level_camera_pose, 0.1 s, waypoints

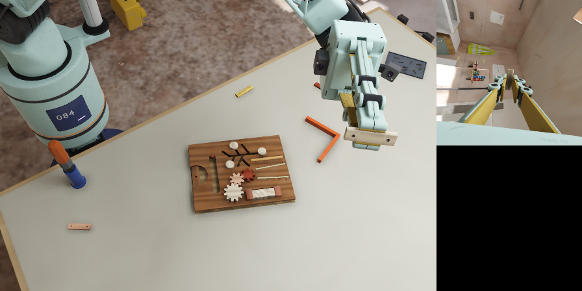R 192 417 302, -15 -33 -93, 5 -95 32, 17. Base. Camera 1103, -1 83 55, 100 1 0
R548604325485467407505405532017 B500500500

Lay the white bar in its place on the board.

R548608328485467407507405532000 B500499500
